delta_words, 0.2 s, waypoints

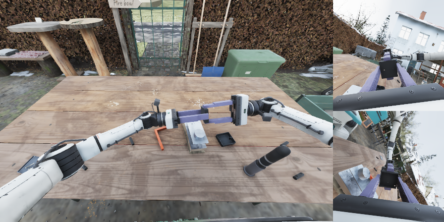R 177 371 339, -99 13 -6, -14 -86 49, 61. L 163 371 339, 99 -13 5, -2 -49 -87, 58. Base. Head -3 46. Camera 576, 0 72 69, 100 0 0

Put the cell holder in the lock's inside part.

R right 0 tipaway 0 close 4 L right 0 tipaway 0 open 18 E501500
